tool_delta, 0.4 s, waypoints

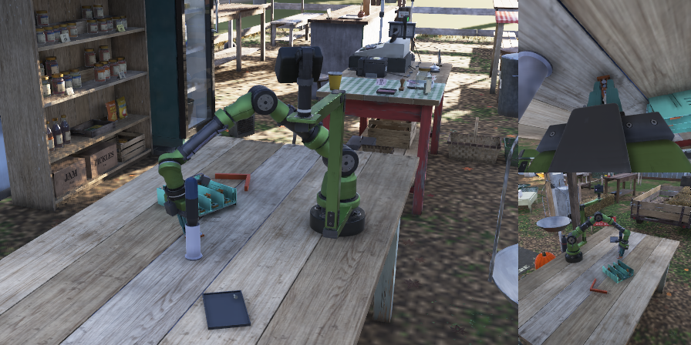R -199 741 1614, 20 97 17, -64 0 76, 11. Camera 771, 0 33 94, 100 -1 0

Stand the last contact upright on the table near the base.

R478491470498500492489
